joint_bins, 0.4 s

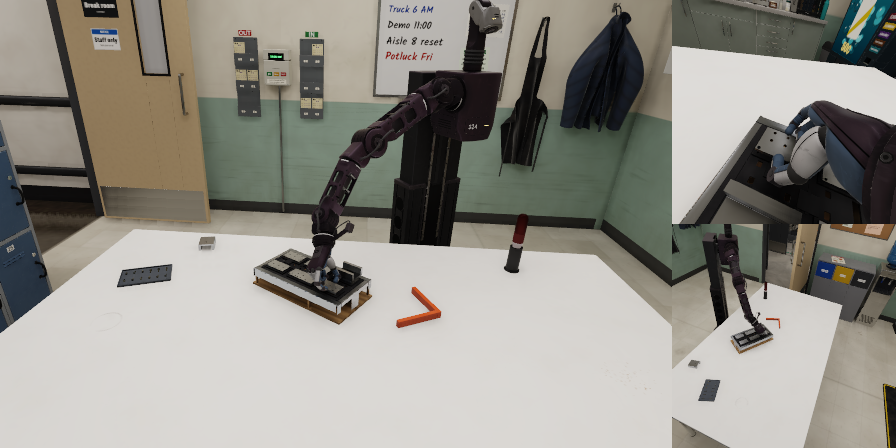R joints 29 69 -106 35 68 25 104, 326 -659 67, 44 23 -87, 46 -89 0, 19, tips 13 17 91, 14 61 91, 5 38 53, -8 36 47, -18 35 43. Torso joints 775. Base. Camera 1160 -1079 671, -81 42 -41, 45 89 2

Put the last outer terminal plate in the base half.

125 127 132 127 133 129 125 14 128 128 128 128 128 128 128 128 128 128 128 128 128 128 128 128 128 128 128
